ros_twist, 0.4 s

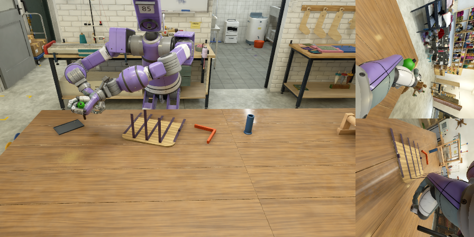R 449 -213 904, 55 9 -83, -33 94 -11, 0, tips 17 39 106, 19 51 108, 7 45 63, -10 42 56. L 643 -230 1057, 42 -89 16, -72 -22 66, 0, tips 35 -65 102, 20 -39 66, 5 -38 66, -10 -36 60. Base. Camera 1486 408 1547, -85 -15 -50, -18 98 2

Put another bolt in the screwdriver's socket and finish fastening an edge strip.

right_twist: {linear: {x: 0.000, y: -0.022, z: 0.021}, angular: {x: 0.29, y: 0.19, z: 0.36}}
right_gripper: {position: 0.000}
right_thumb: {thumb_x: 0.000, thumb_y: 0.000, thumb_z: 0.000}
right_index: {index_x: 0.000, index_y: 0.000, index_z: 0.000}
right_middle: {middle_x: 0.000, middle_y: 0.000, middle_z: 0.000}
right_ring: {ring_x: 0.000, ring_y: 0.000, ring_z: 0.000}
left_twist: {linear: {x: 0.000, y: 0.000, z: 0.000}, angular: {x: 0.00, y: 0.00, z: 0.00}}
left_gripper: {position: 0.000}
left_thumb: {thumb_x: 0.000, thumb_y: 0.000, thumb_z: 0.000}
left_index: {index_x: 0.000, index_y: 0.000, index_z: 0.000}
left_middle: {middle_x: 0.003, middle_y: 0.000, middle_z: 0.002}
left_ring: {ring_x: 0.000, ring_y: 0.000, ring_z: 0.000}
cmd_vel: {linear: {x: 0.000, y: 0.000}, angular: {z: 0.000}}
